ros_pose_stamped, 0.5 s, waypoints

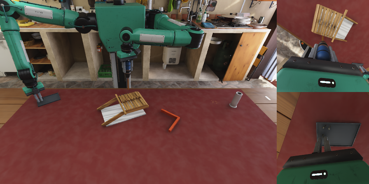R 244 -637 30, 0 0 -100, -52 86 0, 9. L 397 -22 270, 0 -1 -100, 29 -96 1, 36. Base. Camera 1194 -165 700, -77 21 -60, 25 97 1
right_pose: {position: {x: 0.2441, y: -0.6371, z: 0.0296}, orientation: {x: -0.269, y: 0.963, z: 0.002, w: 0.000}}
right_gripper: {position: 0.0091}
left_pose: {position: {x: 0.3971, y: -0.0222, z: 0.2704}, orientation: {x: 0.989, y: 0.147, z: 0.002, w: 0.003}}
left_gripper: {position: 0.0358}
base: {forward: 0.0000, left: 0.0000, turn_left: 0.000}

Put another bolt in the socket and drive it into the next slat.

right_pose: {position: {x: 0.2446, y: -0.6367, z: 0.0244}, orientation: {x: -0.248, y: 0.969, z: 0.004, w: -0.001}}
right_gripper: {position: 0.0096}
left_pose: {position: {x: 0.3969, y: -0.0222, z: 0.2714}, orientation: {x: 0.989, y: 0.147, z: 0.001, w: 0.003}}
left_gripper: {position: 0.0000}
